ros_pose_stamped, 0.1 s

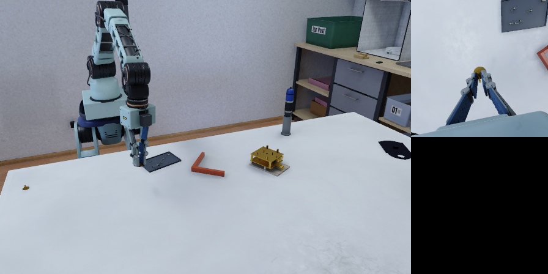R 629 44 141, 3 -8 -100, -41 91 -8, 12. Base. Camera 1581 -81 663, -85 32 -43, 36 93 -1
pose: {position: {x: 0.6288, y: 0.0438, z: 0.1415}, orientation: {x: -0.212, y: 0.976, z: -0.042, w: 0.007}}
gripper: {position: 0.0125}
base: {forward: 0.0000, left: 0.0000, turn_left: 0.000}

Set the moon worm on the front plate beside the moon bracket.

pose: {position: {x: 0.6308, y: 0.0548, z: 0.1445}, orientation: {x: -0.217, y: 0.975, z: -0.042, w: 0.012}}
gripper: {position: 0.0000}
base: {forward: 0.0000, left: -0.0001, turn_left: 0.000}
